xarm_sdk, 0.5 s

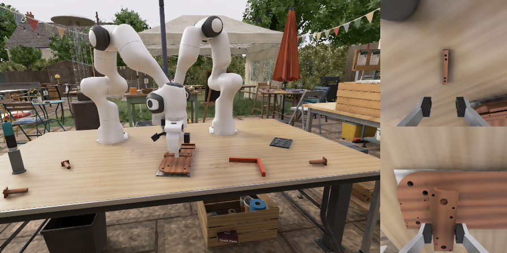R 514 15 68, -1 0 -100, -97 24 1, 32. L 180 -10 69, 1 0 -100, 51 86 0, 36. Camera 1301 -38 380, -96 13 -25, 14 99 -3
right.set_servo_cartesian([514.4, 15.2, 68.2, 179.6, 0.0, -104.0])
right.set_gripper_position(339)
left.set_servo_cartesian([179.8, -10.2, 69.4, 180.0, 0.3, 149.6])
left.set_gripper_position(381)

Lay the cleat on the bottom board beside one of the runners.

right.set_servo_cartesian([515.0, 15.2, 62.3, 179.6, 0.1, -104.3])
right.set_gripper_position(2)
left.set_servo_cartesian([180.2, -9.9, 69.5, 180.0, 0.3, 149.5])
